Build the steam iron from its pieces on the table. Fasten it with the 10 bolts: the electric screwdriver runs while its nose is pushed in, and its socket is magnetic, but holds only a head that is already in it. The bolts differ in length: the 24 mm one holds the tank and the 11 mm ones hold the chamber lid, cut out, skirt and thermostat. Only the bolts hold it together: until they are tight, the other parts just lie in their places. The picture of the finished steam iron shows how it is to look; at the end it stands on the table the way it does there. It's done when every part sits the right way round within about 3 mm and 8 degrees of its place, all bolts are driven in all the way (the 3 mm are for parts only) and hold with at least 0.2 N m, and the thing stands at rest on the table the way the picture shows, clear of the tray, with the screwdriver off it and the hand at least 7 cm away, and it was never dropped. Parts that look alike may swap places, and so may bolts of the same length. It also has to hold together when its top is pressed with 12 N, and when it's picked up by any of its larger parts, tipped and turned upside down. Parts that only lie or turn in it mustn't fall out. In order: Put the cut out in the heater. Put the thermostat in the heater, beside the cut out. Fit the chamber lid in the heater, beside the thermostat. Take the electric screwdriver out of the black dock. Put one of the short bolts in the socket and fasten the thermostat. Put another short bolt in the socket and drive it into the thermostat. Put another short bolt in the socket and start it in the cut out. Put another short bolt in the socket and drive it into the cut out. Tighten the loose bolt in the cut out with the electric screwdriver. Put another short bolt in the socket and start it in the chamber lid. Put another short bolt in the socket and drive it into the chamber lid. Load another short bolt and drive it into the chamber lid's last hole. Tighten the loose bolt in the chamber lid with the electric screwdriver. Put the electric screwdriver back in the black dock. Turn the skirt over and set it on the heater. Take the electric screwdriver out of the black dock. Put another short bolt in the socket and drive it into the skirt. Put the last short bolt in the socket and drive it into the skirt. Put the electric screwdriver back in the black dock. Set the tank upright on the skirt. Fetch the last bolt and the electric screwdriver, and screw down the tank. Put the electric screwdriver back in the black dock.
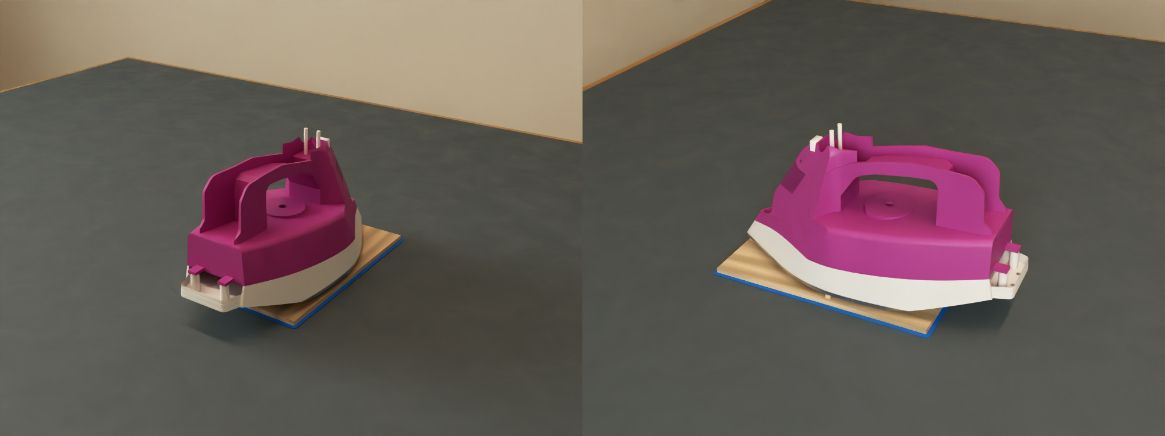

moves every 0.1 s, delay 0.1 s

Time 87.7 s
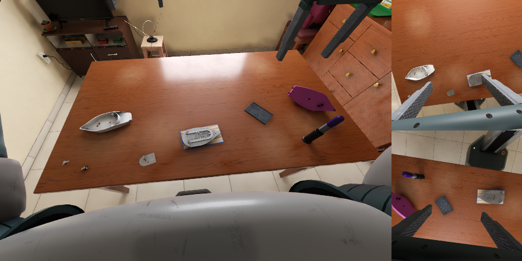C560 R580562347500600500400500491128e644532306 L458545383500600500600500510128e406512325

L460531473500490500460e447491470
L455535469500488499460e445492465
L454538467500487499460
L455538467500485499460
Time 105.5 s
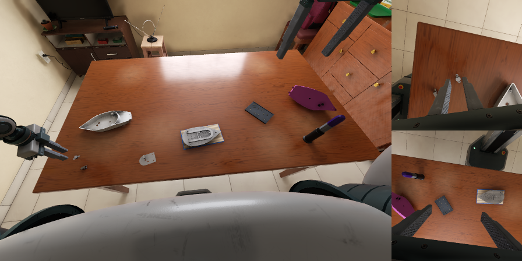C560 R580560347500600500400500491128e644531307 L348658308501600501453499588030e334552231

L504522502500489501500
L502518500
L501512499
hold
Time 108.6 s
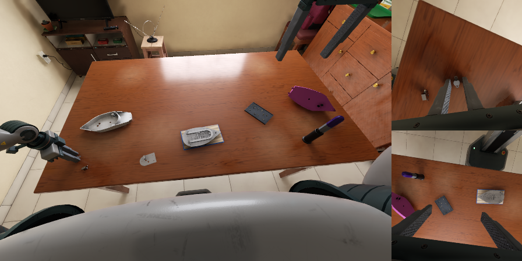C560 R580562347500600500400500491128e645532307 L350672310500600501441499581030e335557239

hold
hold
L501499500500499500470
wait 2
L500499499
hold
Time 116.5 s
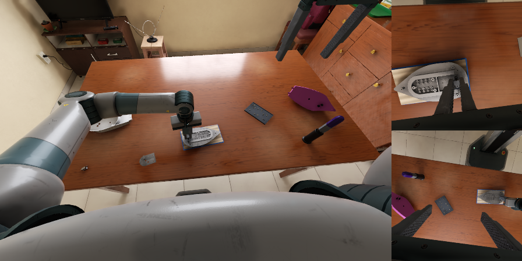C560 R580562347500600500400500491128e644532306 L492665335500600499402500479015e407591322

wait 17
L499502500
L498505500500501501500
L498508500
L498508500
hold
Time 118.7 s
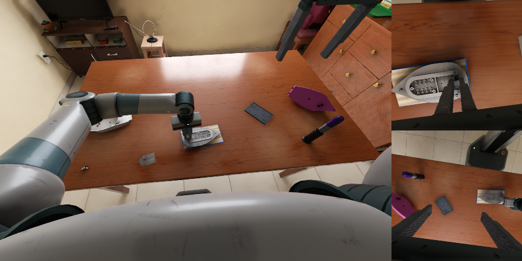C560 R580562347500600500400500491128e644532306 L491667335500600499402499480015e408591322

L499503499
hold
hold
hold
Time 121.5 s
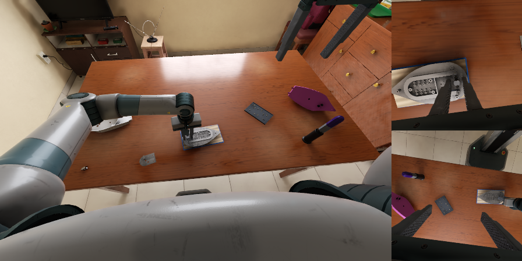C560 R580562347500600500400500491128e644532306 L491668335499600500402499480020e408592322

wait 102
L499498499
L499491499
L498482498500501500500
L485473495500506500500
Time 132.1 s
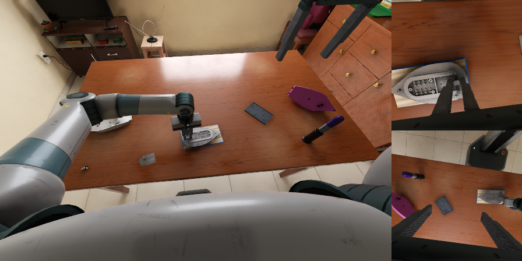C560 R580562347500600500400500491128e644532306 L491667335499600499402499480021e408592322

L470469489500512500500
L452472484500518499500
L442478480499522499526
L437484478499526500500e440475476
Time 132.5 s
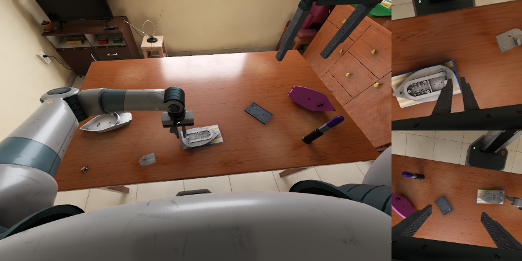C560 R580562347500600500400500491128e644532306 L481658332500600500400500494023e399586321

L436489477499530500500
L436491478500535500500
L435493478499540500500
L435494478499544500500
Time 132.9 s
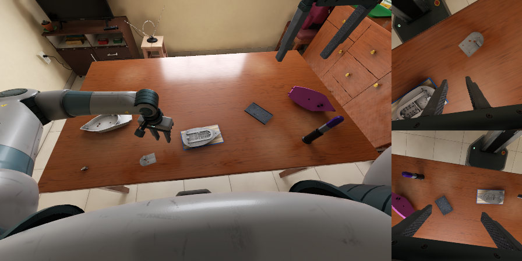C560 R580562347500600500400500491128e644532306 L460654325500600500405500530047e379578312

L436495478499547500500e447472456
L438496479500549500500
L441497480500550500500
L443498481500550500500
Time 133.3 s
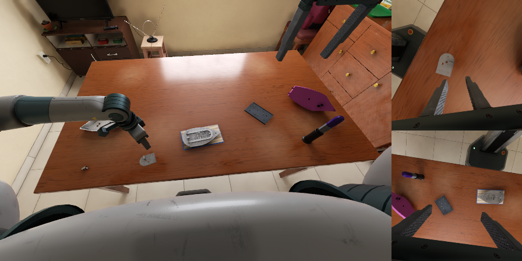C560 R580562347500600500400500491128e644532306 L439652318501600500434500575047e360569297

L444499481499550500500
L443499481499550500500e467479447
L442499481500550500500
L440500480500549500500
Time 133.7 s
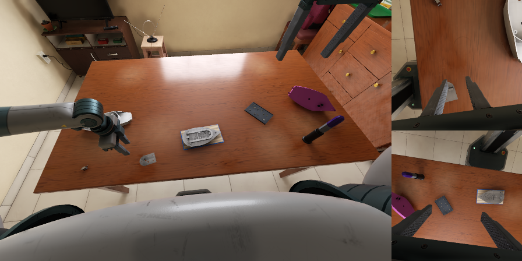C560 R580561347500600500400500491128e644532306 L419652313501600500486500599047e347561279

L438501479500548500500e476483436
L436503479500545500500
L435504478500542500500
L435506478500537500500
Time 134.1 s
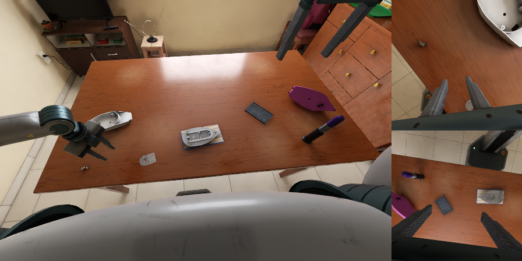C560 R580561347500600500400500491128e644532307 L399653307502600500540499592047e338556257

L435508477500533501500
L436511478500528501500
L439514479500524501500
L451519483500519500500
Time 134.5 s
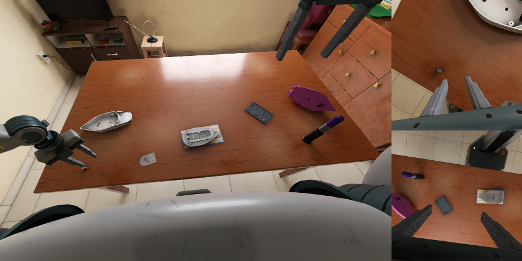C560 R580562347500600500400500491128e645532307 L377656300502600500570499571047e335553236

L466523488500514500500
L482524493
L492523497500504501500
L498517499
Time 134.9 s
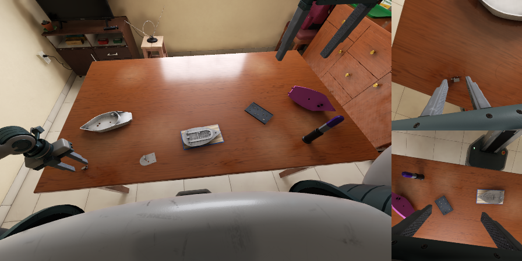C560 R580562347500600500400500491128e645532307 L366664296502600500581499559047e334552229

L501510499
L501504499
hold
hold
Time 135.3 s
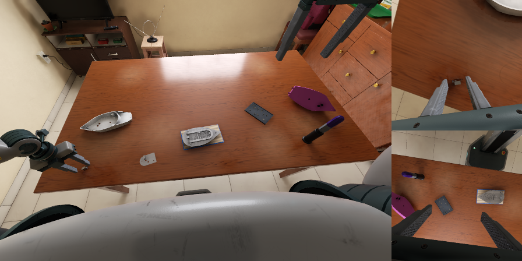C560 R580562347500600500400500491128e645532307 L365667296501600499581499559047e334554231

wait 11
L501503500501500501500
L501507501
L502511500501500501500
L501511500
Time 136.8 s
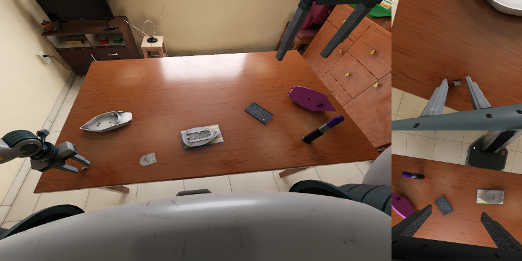C560 R580562347500600500400500491128e644532307 L366669296501600500581499559047e334554232

L501508499
hold
hold
hold
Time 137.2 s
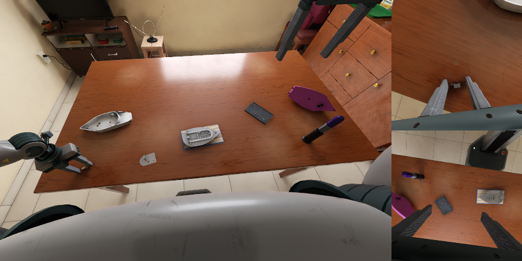C560 R580562347500600500400500491128e645532307 L366672296500600500581500559047e335555234

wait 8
L500499499500500500460
L500499499500500500460
L500499500500500500460
L501499500501500500490
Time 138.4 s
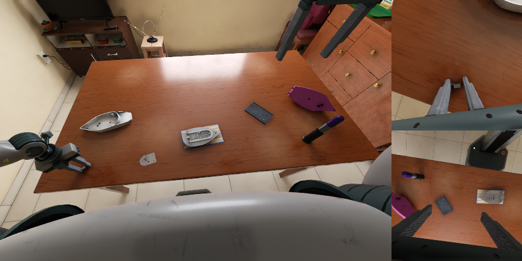C560 R580562347500600500400500491128e644532307 L366672296500600500581500559031e335555234

L501499500501500500490
L501499499500500500490
hold
L500499499
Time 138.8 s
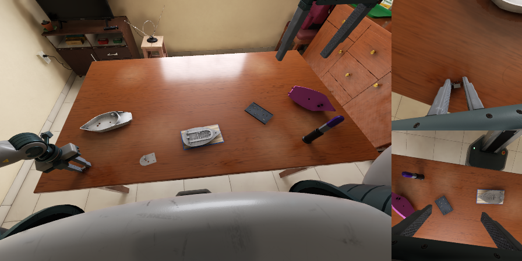C560 R580562347500600500400500491128e644532307 L366672296500600501581499559031e335555234

hold
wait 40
R498501500500501500500 L501496499
R489506503500505501500e496495504 L500487499
R478512507499510503500e492490507 L503476501501499500500
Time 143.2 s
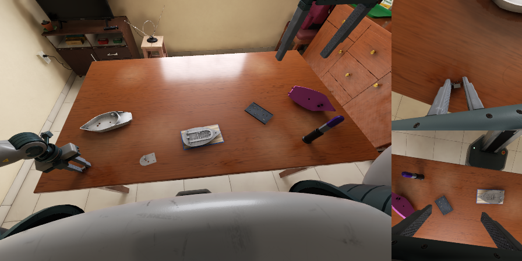C560 R580562347500600500400500492128e644532307 L366671296500600500581499559031e335555234

R465520511498517504500e487486512 L512466507502497499500
R455525515496524506460 L524462513502494498500
R449530518494532508460 L538463523503492496500
R447531519492538509460e477507526 L550468529504489495500
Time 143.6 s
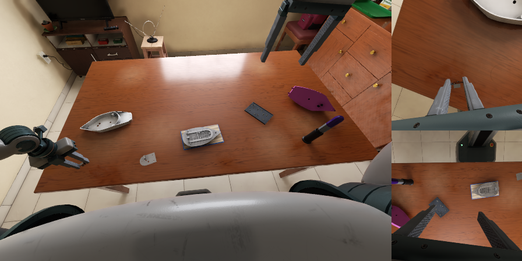C560 R568569352495600497401496512095e641529311 L370661299501600503578497562031e334553231

R449531518490543509460 L557473534505487493500
R452528515489545509460 L560476534506485492500e503500538
R455525513487546509478 L561477535506482490500
R458523511486546508500 L561478535507480488500
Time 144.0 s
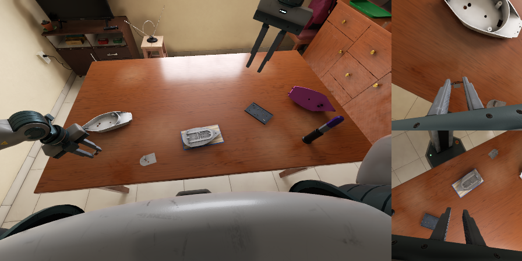C560 R551579358483598491419492558025e633532318 L389652310508599509567488573031e335554240

R461521511484546507500 L562480535507477486500
R461521511482546507500 L562481536507476484500
R462521511480545506500e485513513 L562481537506474482500e508505536
R461521511479544505500 L562482538506473481500
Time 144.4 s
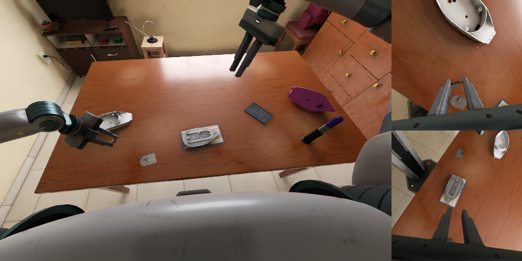C560 R537587362469594485461502592025e628536324 L409646322520596519543474586031e337555252

R461521511477543504500 L562481538505472479500
R459522511476542504500 L563481537504472477500
R457524512475541503500 L563481537503473476500
R453527513474539502500 L563482537503474476500e516519537
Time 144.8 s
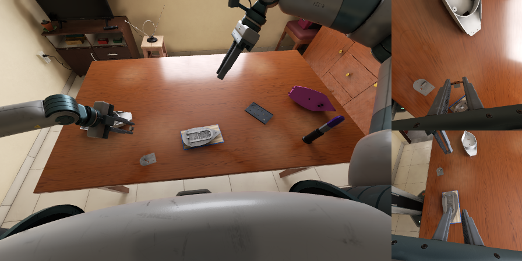C560 R524594366456587479508527596025e623540328 L430639335533589532506464593031e340557264

R449530513474537502500e468520520 L562482537502476477500
R447534512475533501500 L561482536501478477500e522524539
R449535510478528501500e465523519 L561482536500481478500
R453532507482522501500 L561481535500484480500e529527540
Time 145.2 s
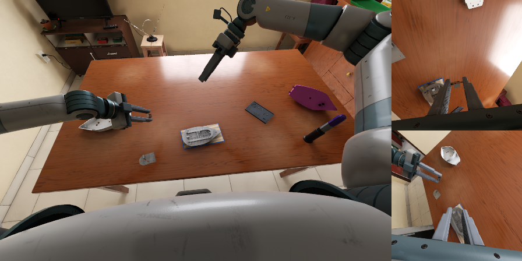C560 R507603370445579474544554572025e613545334 L451632347545578544471466590031e346563276

R463531501488515500500e474524512 L561484535499486482500
R473523498493509500500 L560482535500488484500e537527542
R482520494 L560485534499490486500
R487515494 L557484533500491488500
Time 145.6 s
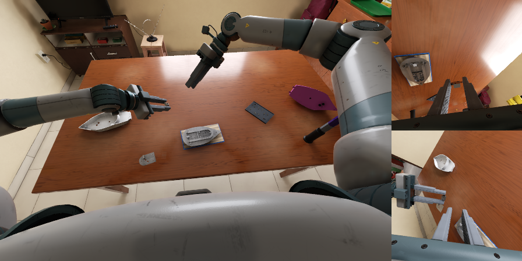C560 R495613371440575472555563554025e603551339 L471627359552569550451476584031e356572290

R491511494 L549488528500493491500
R495506496 L537491522500495494500
L522494512
L510497505500499498500
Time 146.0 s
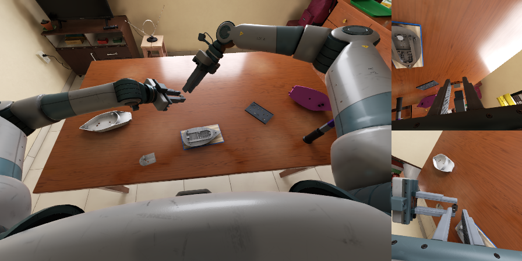C560 R491617370440575473555564554025e601553340 L487624368555564554443482580031e369580302

R500499498
hold
hold
L500499499
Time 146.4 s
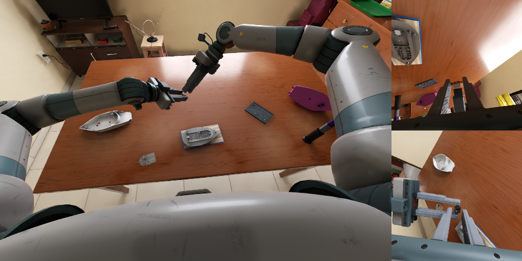C560 R491618370440575473555563554025e601554340 L488623369556563554442482580031e371581303

Le501496501
Re499506500
hold
hold
hold
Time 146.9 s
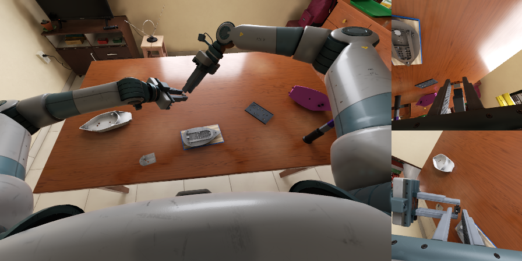C560 R491617370440575473555563554025e601554340 L488623369556563554442482580031e371581303

hold
hold
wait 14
R499500499
R496504498501500500500
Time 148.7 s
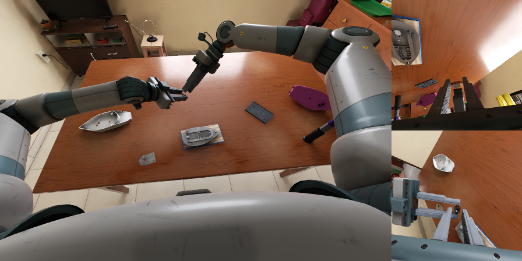C560 R491617370440575473555563554025e601554340 L488623369556563554442482580031e371580303

R493508497
R491510495
R492508495501500500500
hold
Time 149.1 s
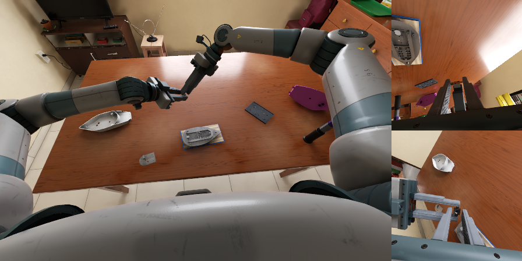C560 R489620369440575473555563555025e600555340 L488623369556563554442482580031e371580303

R498501498
hold
hold
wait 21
R501499499500500500474
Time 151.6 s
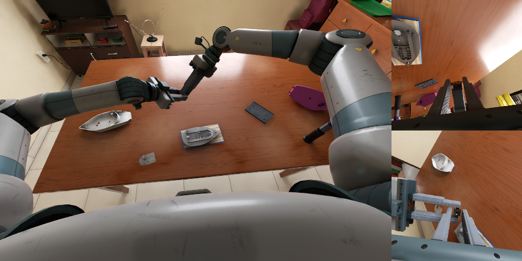C560 R488620369440576474555563555025e599556340 L488623369556563554442482580031e371580303

hold
hold
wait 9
L500499499500500500515
L500499499500500500510
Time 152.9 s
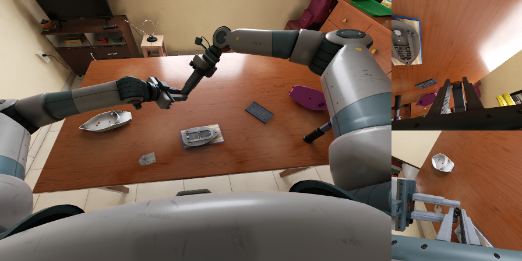C560 R488621369440576474555563555017e599556340 L488623369556563554442482580031e371580303

hold
hold
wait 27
L498496496
L493490491
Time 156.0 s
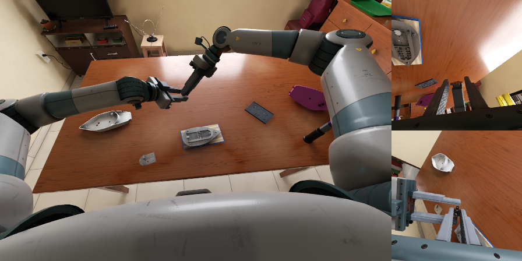C560 R488620369440576474555563555017e599556340 L488623369556563554442483580041e371580303

L486483485
L480478479499499501500
R501502493502498500500 L470477475495498502500
R503508484505496499500 L460481471490496504500e473466482
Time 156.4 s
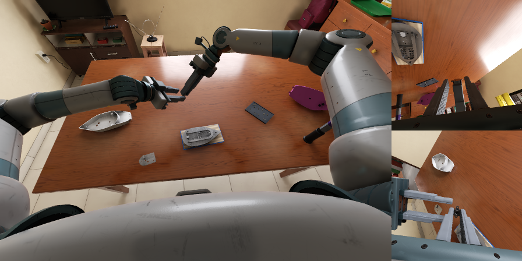C560 R488621369440576474555563555017e599556340 L484619365555563554442482580041e367578300

R506517473511490496500 L449488470483493507500
R509525464517483492500 L442496469477490510500
R511530460522476488500 L437501470471486514500
R513532459525470485500 L433506469467483517500e493462498
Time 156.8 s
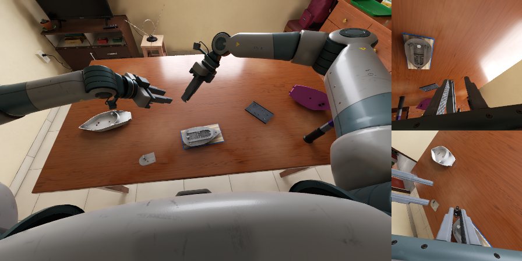C560 R490625362445580477551554566017e601554340 L469613356547574547437491578041e358566294

R513532463526465484500 L431507469466481520500
R513531466525462482500 L431508468468480521500
R513533467522461481500e456483513 L432507469472482520500
R514537465520461479500 L435507471477484518500
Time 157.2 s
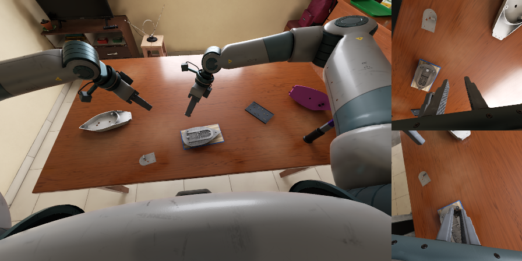C560 R494636349468594486528523593017e595549342 L446616347523595523423503564041e355555293

R513540468516465480500 L441506476483488514500
R511542473511471484500 L452506481488491511500
R508537482507480489500 L467504487493494507500
R505530490503489493500 L482501493496497504500
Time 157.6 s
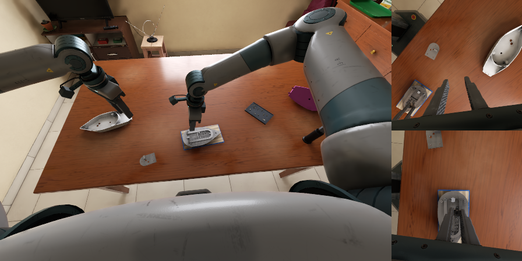C560 R498651339494600498489502599017e579548347 L426620339504600503414502551041e353553289

R504522496502495497500
R502517498
R502513498e496508500 L501499499500500501500
R501509499
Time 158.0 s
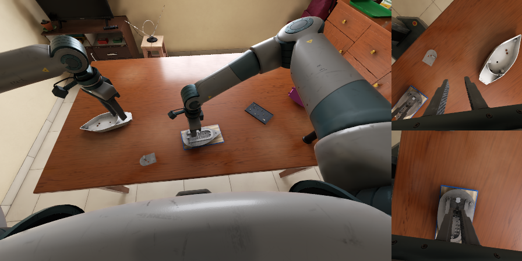C560 R499660337500600500479500598017e573553347 L421621337501600500413501549041e352552288

R501505499
hold
hold
hold
